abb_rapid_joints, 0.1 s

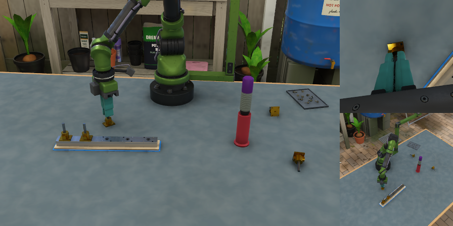R joints -13 25 -59 132 21 46 -32, 230 -190 49, 0 0 -100, 77 64 0, 6. Camera 1293 145 668, -86 -10 -50, -11 99 -1
MoveAbsJ [-12.7,24.9,-58.5,131.8,21.5,46.4,-32.2], vmax, fine, tool0;
g_MoveTo 6.5;

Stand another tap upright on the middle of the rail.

MoveAbsJ [-15.0,23.9,-60.6,131.1,19.2,48.3,-29.6], vmax, fine, tool0;
g_MoveTo 0.0;
